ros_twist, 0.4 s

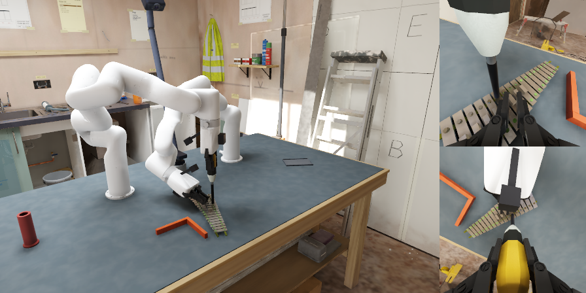R 426 -79 193, 0 0 -100, -59 80 0, 33. L 407 -120 47, 83 36 -43, 44 -90 9, 12. Camera 1304 -710 613, -75 58 -31, 61 79 -2

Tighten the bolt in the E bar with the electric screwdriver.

right_twist: {linear: {x: 0.016, y: -0.008, z: 0.017}, angular: {x: 0.00, y: 0.00, z: 0.00}}
right_gripper: {position: 0.023}
left_twist: {linear: {x: 0.004, y: -0.004, z: 0.015}, angular: {x: 0.00, y: 0.00, z: 0.00}}
left_gripper: {position: 0.012}
